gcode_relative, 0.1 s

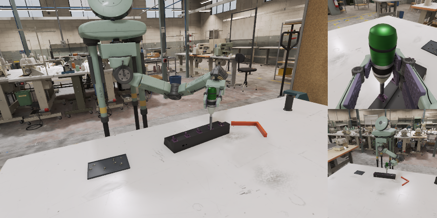R 745 263 179, 67 -67 -32, -71 -71 1, 37. Base. Camera 1355 -198 429, -87 35 -34, 39 92 -6

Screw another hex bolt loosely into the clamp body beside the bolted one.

G91 G1 X0.0 Y0.0 Z0.0 A0.0 B0.0 C0.0 S20.3
